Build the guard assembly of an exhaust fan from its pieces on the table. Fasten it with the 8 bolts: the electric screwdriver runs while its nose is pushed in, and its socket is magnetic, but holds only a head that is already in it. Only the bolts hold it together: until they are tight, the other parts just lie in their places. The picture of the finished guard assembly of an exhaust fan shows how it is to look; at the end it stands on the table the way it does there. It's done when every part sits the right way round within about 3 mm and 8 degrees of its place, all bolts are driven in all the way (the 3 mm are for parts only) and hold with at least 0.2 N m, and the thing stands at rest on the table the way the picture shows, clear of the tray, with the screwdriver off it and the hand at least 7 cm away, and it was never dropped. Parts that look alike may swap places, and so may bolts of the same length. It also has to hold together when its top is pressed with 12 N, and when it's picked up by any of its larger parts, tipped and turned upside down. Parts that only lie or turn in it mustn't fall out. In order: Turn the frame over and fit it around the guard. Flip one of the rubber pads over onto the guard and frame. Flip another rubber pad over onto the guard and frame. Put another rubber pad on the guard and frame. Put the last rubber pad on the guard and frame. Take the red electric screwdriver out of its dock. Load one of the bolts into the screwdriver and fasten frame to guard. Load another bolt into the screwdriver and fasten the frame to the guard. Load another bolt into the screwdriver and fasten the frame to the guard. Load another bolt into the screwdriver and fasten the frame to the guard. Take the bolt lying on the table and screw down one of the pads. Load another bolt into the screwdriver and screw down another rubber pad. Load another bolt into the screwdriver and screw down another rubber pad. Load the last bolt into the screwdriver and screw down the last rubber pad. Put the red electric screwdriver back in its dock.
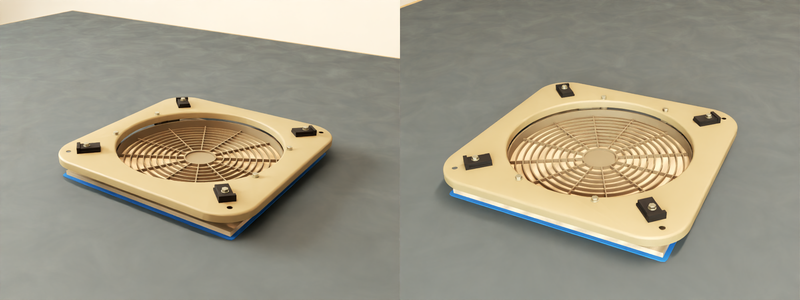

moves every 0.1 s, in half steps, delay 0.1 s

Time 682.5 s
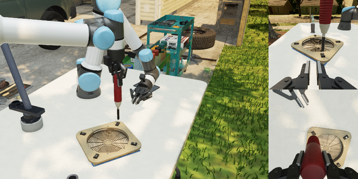C526 R479622515503600503557501418035 L499661540461519410408500539012

R497504498
R495504497
R495504497
R497504498
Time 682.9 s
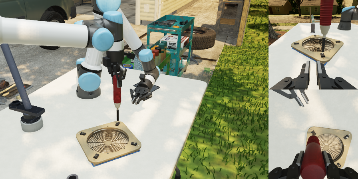C526 R478624514503600503557501418035 L499661540461519410408500539012

R500502500
R500500500
R500500500
R500500500
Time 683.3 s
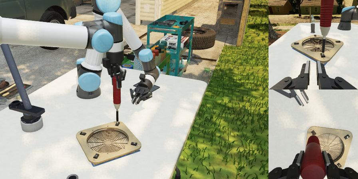C526 R478625514503600503557501418035 L499661540461519410408500539012

R500502500
hold
hold
hold
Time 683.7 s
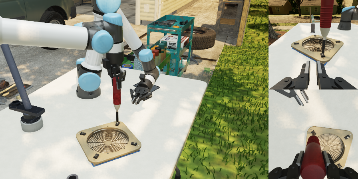C526 R478625514503600503557501418035 L499661540461519410408500539012

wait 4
R500500500
R500502500
R498504499
R498506499
R500506500
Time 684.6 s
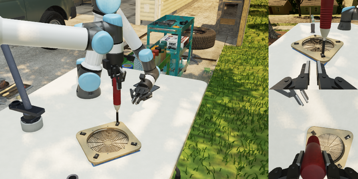C526 R478627514503600503557501418035 L499661540461519410408500539012

R500506500
R500508500
hold
hold
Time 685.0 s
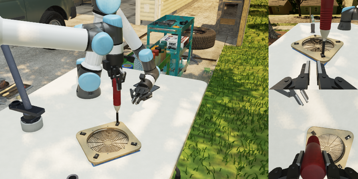C526 R478627514503600503557501418035 L499661540461519410408500539012

hold
R500506500
hold
hold
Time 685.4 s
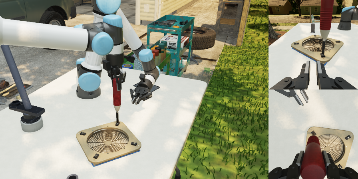C526 R478627514503600503557501418035 L499661540461519410408500539012

hold
R500506500
hold
R498506499
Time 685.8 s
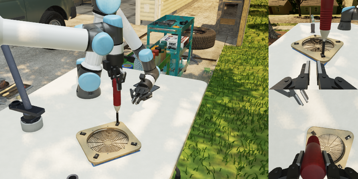C526 R478627514503600503557501418035 L499661540461519410408500539012

R498506499
hold
R500506500
hold
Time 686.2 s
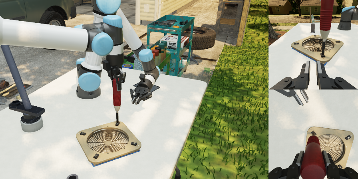C526 R478627514503600503557501418035 L499661540461519410408500539012

R500508500
hold
hold
hold
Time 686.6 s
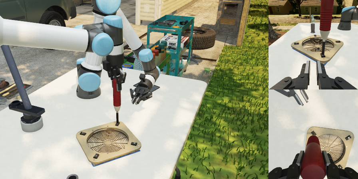C526 R478628514503600503557501418035 L499661540461519410408500539012

hold
hold
hold
hold
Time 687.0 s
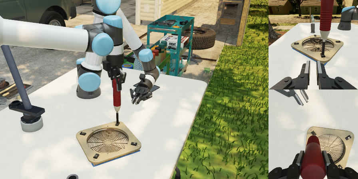C526 R478628514503600503557501418035 L499661540461519410408500539012

R500506500
R498508499
hold
hold
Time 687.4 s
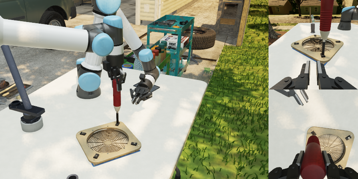C526 R478628514503600503557501418035 L499661540461519410408500539012

hold
R500508500
hold
hold
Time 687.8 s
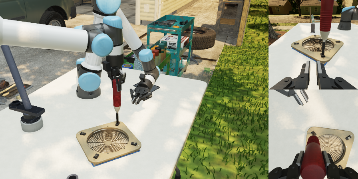C526 R478628514503600503557501418035 L499661540461519410408500539012

hold
hold
hold
hold
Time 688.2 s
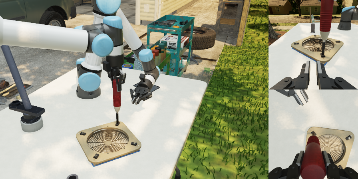C526 R478628514503600503557501418035 L499661540461519410408500539012

hold
R500508500
hold
hold
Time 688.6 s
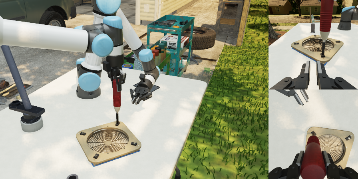C526 R478629514503600503557501418035 L499661540461519410408500539012

hold
hold
hold
hold
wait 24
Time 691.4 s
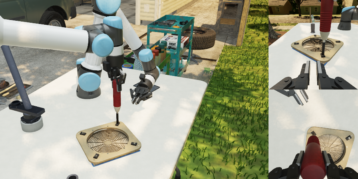C526 R478629514503600503557501418035 L499661540461519410408500539012

hold
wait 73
R500502500
R500492500
R500482500
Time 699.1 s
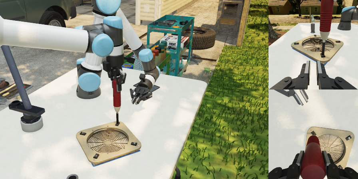C526 R478628514503600503557501418035 L499661540461519410408500539012

R498472499
R496460491500506500500
R495456481500512500500
R488464456500524500500
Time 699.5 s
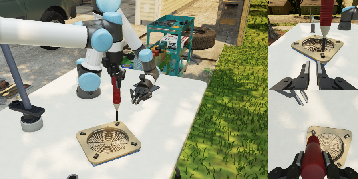C526 R477622513503600503554501416035 L499661540461519410408500539012

R478474430500540500500
R471482413500552500500
R470482407499554502500
R470484407499554502500
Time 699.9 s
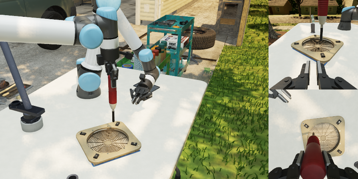C526 R472617497504600502525501403035 L499661540461519410408500539012

R471484405499556502500
R470484407497556501500
R471486405497556501500
R471486405497554501500
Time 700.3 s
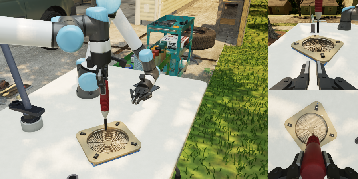C526 R466614476504600501483501401035 L499661540461519410408500539012

R472484404499554502500
R472482404499554502500
R473482402497556501500
R472482404497556501500
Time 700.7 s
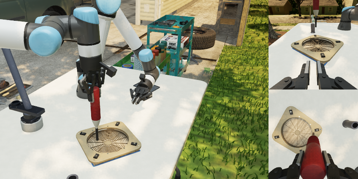C526 R459611455503600499444501417035 L499661540461519410408500539012

R469482404497556501500
R468480406498556499500
R468480406498554499500
R472480406497554501500
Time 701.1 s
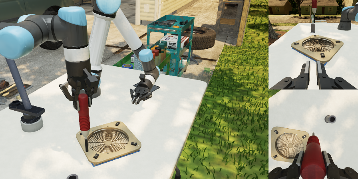C526 R452608434503600497415502448035 L499661540461519410408500539012

R474482407499554502500
R477490423499546502500
R481502441497534501500
R488524464497520501500
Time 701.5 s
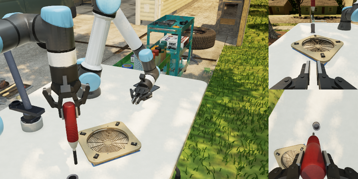C526 R447606416502600497402501482035 L499661540461519410408500539012

R495546484
R500556496
R500556500
R500554500500500500500
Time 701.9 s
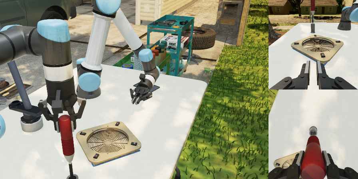C526 R446616412501600496401500488035 L499661540461519410408500539012

R500554500
R500548500
R500540500
R500530500
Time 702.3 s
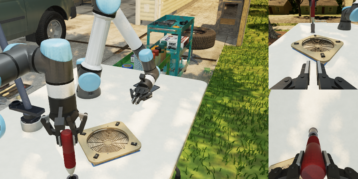C526 R446628412501600496401501488035 L499661540461519410408500539012

R501518503
R501514503
R502512501
R500510500
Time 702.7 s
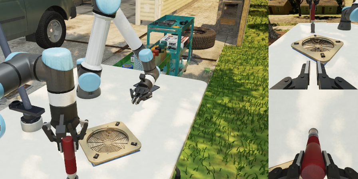C526 R446633412501600496401501488035 L499661540461519410408500539012

R499508502
R500506500
R500500500
hold
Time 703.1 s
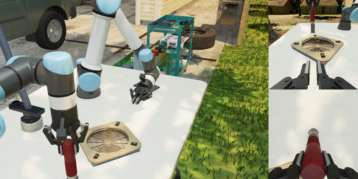C526 R446635412501600496401500488035 L499661540461519410408500539012

hold
R500498500
R500500500500500500525
hold
hold
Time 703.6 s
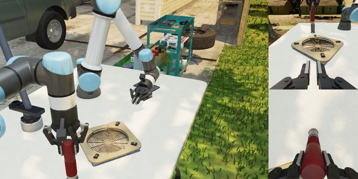C526 R446635412501600496401501488055 L499661540461519410408500539012

hold
hold
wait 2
R500492500
R499480502
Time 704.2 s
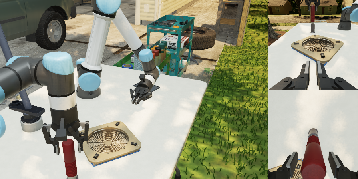C526 R446635412501600496401501488060 L499661540461519410408500539012

R499460502
R498442503
R498432503
R499432502
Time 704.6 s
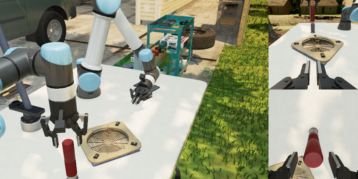C526 R446624413502600495401501488060 L499661540461519410408500539012

R499448502
R499466502
R499482502
R500494500
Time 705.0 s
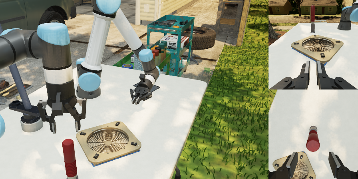C526 R445614413502600495401501488060 L499661540461519410408500539012

hold
hold
hold
hold
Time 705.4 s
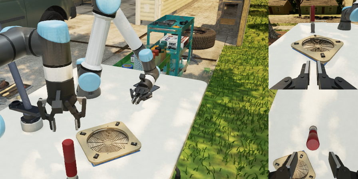C526 R445614413501600496401501488060 L499661540461519410408500539012

hold
hold
hold
hold
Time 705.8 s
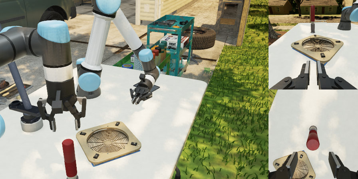C526 R445614413501600496401501488060 L499661540461519410408500539012

hold
hold
hold
hold
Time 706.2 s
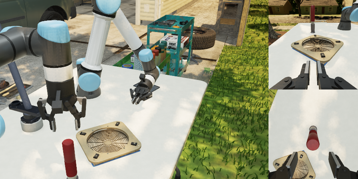C526 R445614413501600496401501488060 L499661540461519410408500539012

done
